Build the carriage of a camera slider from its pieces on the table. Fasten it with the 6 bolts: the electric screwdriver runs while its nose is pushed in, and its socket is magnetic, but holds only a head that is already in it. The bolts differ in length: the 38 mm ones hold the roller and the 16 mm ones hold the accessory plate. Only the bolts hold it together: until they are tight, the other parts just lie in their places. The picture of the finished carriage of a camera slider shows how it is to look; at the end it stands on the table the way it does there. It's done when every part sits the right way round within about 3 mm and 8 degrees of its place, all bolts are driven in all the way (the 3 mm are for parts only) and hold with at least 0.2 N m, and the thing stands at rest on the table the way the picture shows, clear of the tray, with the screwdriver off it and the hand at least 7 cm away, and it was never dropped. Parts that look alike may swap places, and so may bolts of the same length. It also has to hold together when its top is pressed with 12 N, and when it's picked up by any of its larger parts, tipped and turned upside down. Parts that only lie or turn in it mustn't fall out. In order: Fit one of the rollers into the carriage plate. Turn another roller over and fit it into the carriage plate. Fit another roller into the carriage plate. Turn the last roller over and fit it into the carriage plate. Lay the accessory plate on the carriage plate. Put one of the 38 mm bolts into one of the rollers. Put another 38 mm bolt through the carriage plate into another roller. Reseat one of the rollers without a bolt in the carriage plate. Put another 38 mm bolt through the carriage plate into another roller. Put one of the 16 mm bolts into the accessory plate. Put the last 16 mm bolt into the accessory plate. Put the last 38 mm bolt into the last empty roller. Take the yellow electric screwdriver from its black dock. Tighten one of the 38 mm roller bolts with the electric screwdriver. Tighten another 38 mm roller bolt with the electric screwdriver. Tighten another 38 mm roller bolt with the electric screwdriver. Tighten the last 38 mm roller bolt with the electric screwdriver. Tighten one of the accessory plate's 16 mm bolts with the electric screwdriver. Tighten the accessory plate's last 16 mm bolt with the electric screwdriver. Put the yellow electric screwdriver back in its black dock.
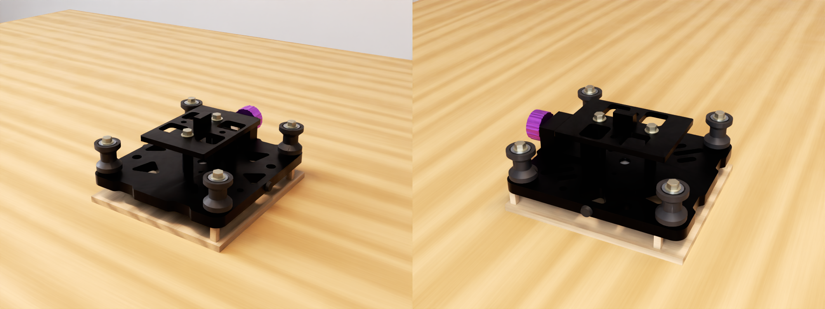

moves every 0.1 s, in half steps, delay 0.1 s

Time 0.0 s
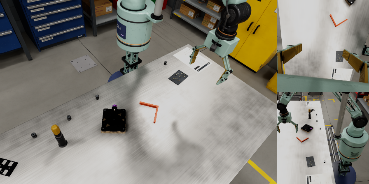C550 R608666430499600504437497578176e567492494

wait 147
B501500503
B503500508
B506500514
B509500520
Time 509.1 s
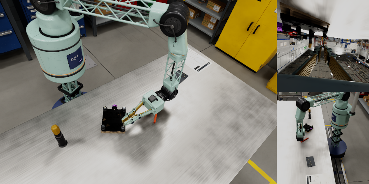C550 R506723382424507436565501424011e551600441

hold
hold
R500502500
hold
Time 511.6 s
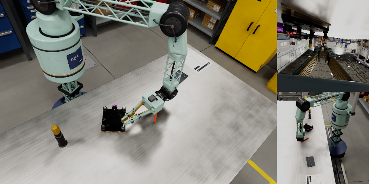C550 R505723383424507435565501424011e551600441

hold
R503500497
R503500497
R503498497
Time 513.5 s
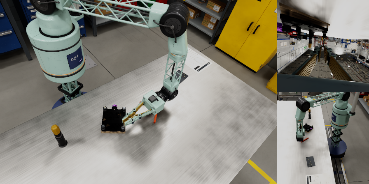C550 R506724382424507436565501424011e551601441

R500500500
hold
hold
hold
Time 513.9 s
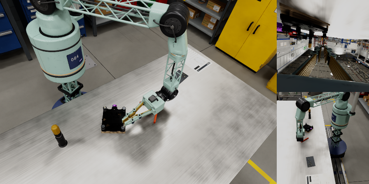C550 R506724382424507435565501424011e551600441

hold
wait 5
R500492500
R502480499
R503478501
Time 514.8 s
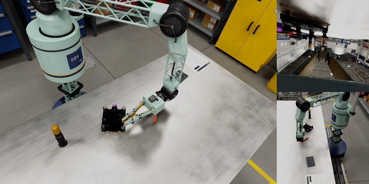C550 R506723382424507435565501424011e551600441

hold
hold
hold
hold
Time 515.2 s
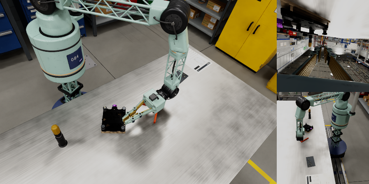C550 R506720382424507435565501424011e551597441

hold
hold
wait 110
R499494498
R499480498
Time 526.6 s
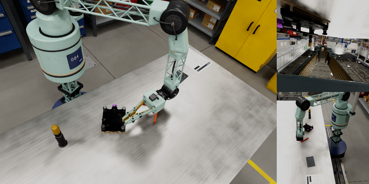C550 R506720382424507436565501424011e551597441

R490474497501508497500
R478476493504520492500
R469484490502532489500
R466492489502538489500
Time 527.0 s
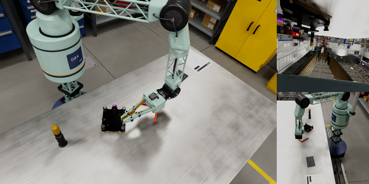C550 R503716381420510441559500419011e550592438

R469496490502540489500
R473498491500540489500
R474498493501540491500
R474498493502540493500
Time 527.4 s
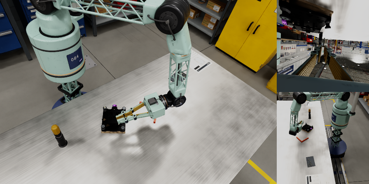C550 R497715379408518465535497406011e543586424

R472498493502540495500
R473498495500540496500
R475500494501540497500
R473500495502540499500
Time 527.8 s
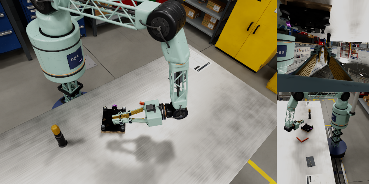C550 R491714378403522492508497400011e535586409

R472500493503540501500
R471500491503540503500
R473502491507538506500
R474502493507538508500
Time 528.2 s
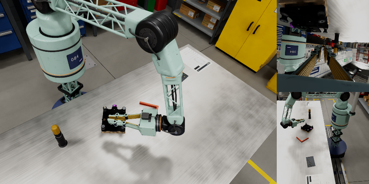C550 R485714377404522519480498402011e525588393

R472502493508538510500
R467504491510538509500
R462508490510536511500
R462514490511534513500
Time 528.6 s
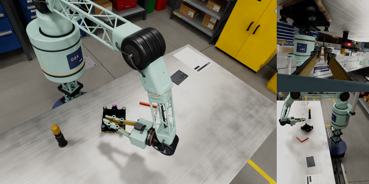C550 R479715376411515544456502410011e514597379

R470522494510524511500
R484530497507512506500
R494526502
R499514503
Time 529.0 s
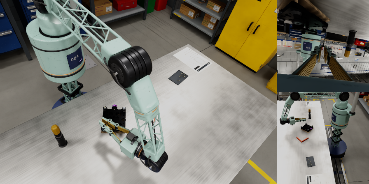C550 R474719374419507558442504419011e503609368

R500504500
hold
hold
hold
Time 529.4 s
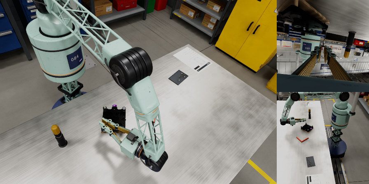C550 R474721375418507557443504418011e504611368

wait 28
R501504502
R501506502
R503508503
R503508503
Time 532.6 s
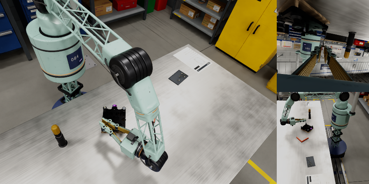C550 R474721375418507557443504418011e504611369

R504508505
R503508503
R501508502
R500506500
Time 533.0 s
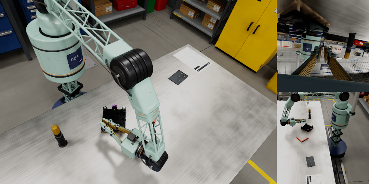C550 R475723376418507557443504418011e505613369

R501504502
R501502502
hold
R498502501
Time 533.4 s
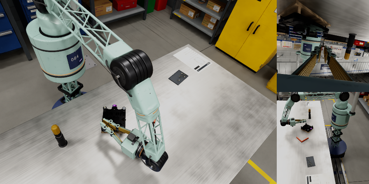C550 R475724376418507557443504418011e505613369

hold
R500502500
R500502500
R500504500
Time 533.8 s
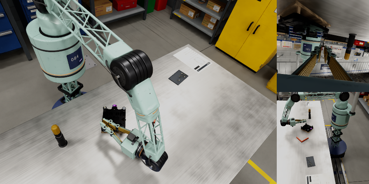C550 R475724376418507557443504418011e505614369

hold
R500500500
hold
hold
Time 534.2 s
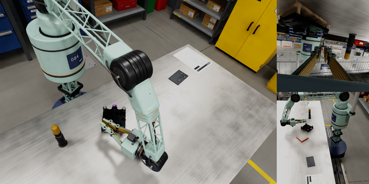C550 R475724376418507557443504418011e505614369

hold
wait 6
R500498500
R500496500
R498496501
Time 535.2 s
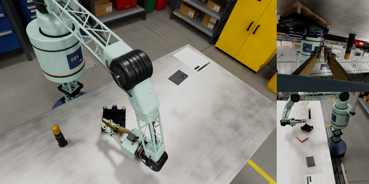C550 R475724376418507557443504418011e505614369

hold
hold
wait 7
R500502500
hold
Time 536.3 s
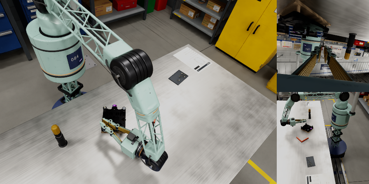C550 R475723376418507557443504418011e505613369

R500502500
R500502500
hold
R499502498
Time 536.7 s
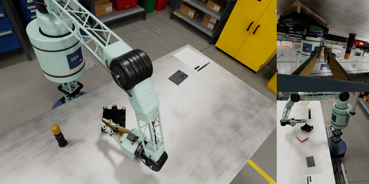C550 R475724376418507557443504418011e505613369

hold
R500502500
R500506500
R500508500
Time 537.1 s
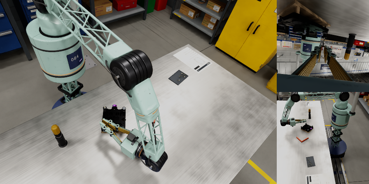C550 R475724376418507557443504418011e504614369

R500500500
hold
hold
hold
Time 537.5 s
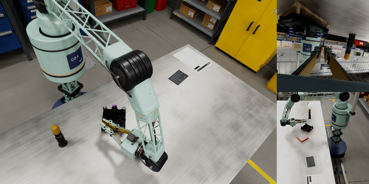C550 R475724376418507557443504418011e505614369

hold
hold
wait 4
R500498500
hold
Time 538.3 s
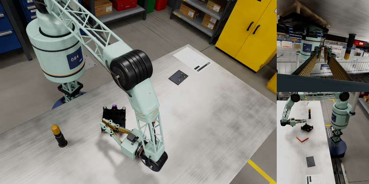C550 R475724376418507557443504418011e505614369

R501498502
R501498504
hold
hold
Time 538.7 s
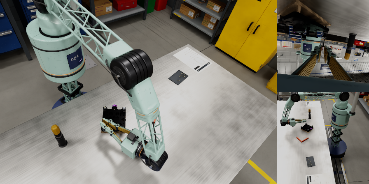C550 R475723376418507557443504418011e505613369

R500502500
hold
hold
hold
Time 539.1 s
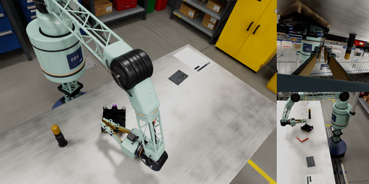C550 R475724376418507557443504418011e505613369

hold
R500502500
R498502501
R498504501
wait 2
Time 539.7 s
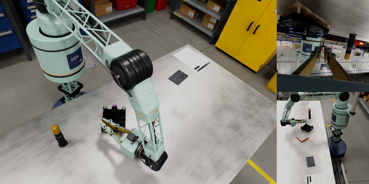C550 R475724376418507557443504418011e505613369

hold
hold
R502502499
hold
R500504500
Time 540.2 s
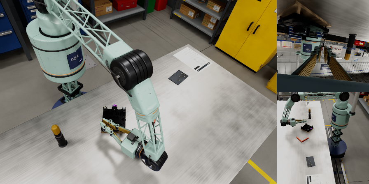C550 R475724376418507557443504418011e505614369

R498506501
R500506500
R500506500
R500508500
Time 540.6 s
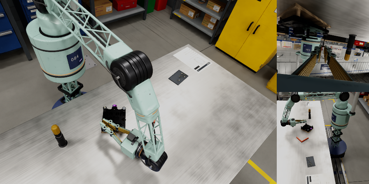C550 R475725376418507557443504418011e505615369

R497512499
R499512498
R499510498
R500510500
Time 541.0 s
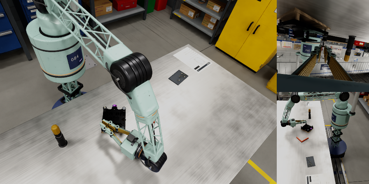C550 R475728376418507557443504418011e504617369

R499510503
R499510503
R501508502
hold
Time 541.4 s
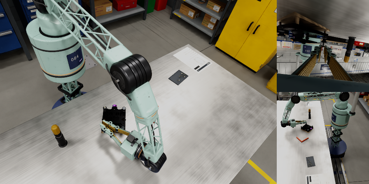C550 R474729376418507557443504418011e504619369

R501502502
hold
hold
R499502498
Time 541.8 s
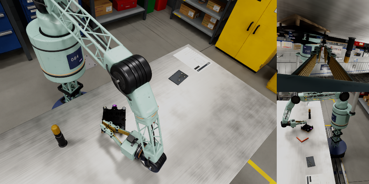C550 R475730377418507557443504418011e505620369

hold
R498504501
hold
R500504500
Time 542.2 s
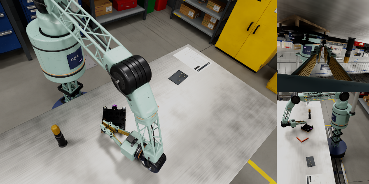C550 R474731376418507557443504418011e504620369

R500504500
R500504500
R498504501
hold
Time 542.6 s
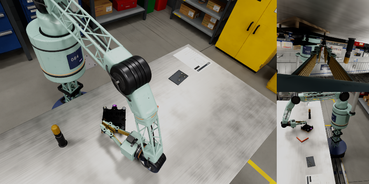C550 R474731377418507557443504418011e504621369

R500502500
hold
hold
hold
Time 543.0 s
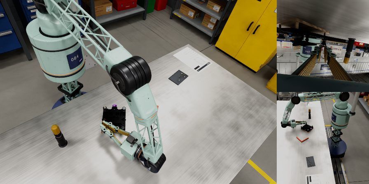C550 R474732377418507557443504418011e504621369

hold
hold
R500502500500500500515
R500502500500500500508
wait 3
